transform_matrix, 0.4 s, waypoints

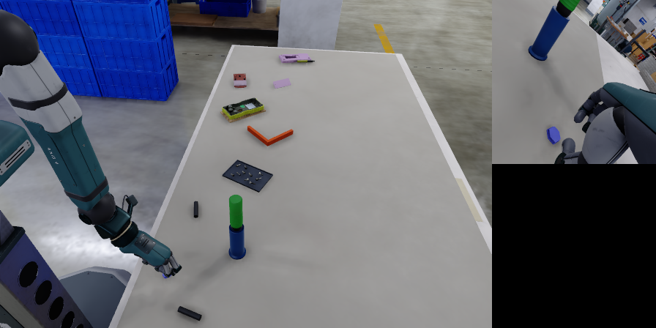R -42 -458 796, 2 -2 -100, -28 -96 1, 16, tips 17 25 107, 17 69 108, 6 44 74. Base. Camera -463 -729 1551, 74 10 -66, 13 -99 0
matrix: 0.958 -0.285 0.021 -0.042 -0.285 -0.959 -0.017 -0.458 0.025 0.010 -1.000 0.796; gripper: 0.016; thumb: 0.017 0.025 0.107; index: 0.017 0.069 0.108; middle: 0.006 0.044 0.074
base: 0.000 0.000 0.000

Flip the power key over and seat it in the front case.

matrix: 0.931 -0.358 0.071 -0.046 -0.357 -0.934 -0.028 -0.458 0.077 0.000 -0.997 0.793; gripper: 0.017; thumb: 0.017 0.024 0.107; middle: 0.006 0.044 0.075
